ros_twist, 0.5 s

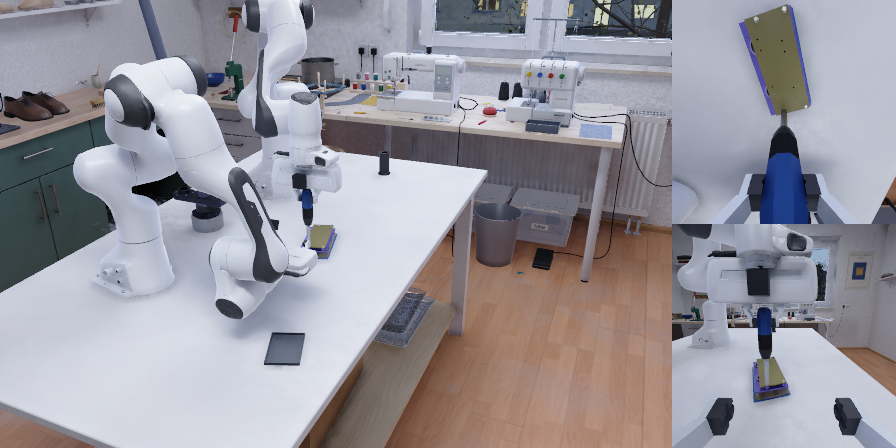R 440 -237 897, 0 99 14, 100 0 -1, 80. L 400 -59 943, -1 -1 -100, 100 0 -1, 28. Camera 1158 -1452 1587, -40 82 -42, 90 42 -2

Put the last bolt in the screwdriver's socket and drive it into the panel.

right_twist: {linear: {x: 0.000, y: 0.000, z: 0.000}, angular: {x: 0.00, y: 0.00, z: 0.00}}
right_gripper: {position: 0.080}
left_twist: {linear: {x: 0.025, y: 0.018, z: 0.008}, angular: {x: -0.12, y: 0.17, z: 0.00}}
left_gripper: {position: 0.000}
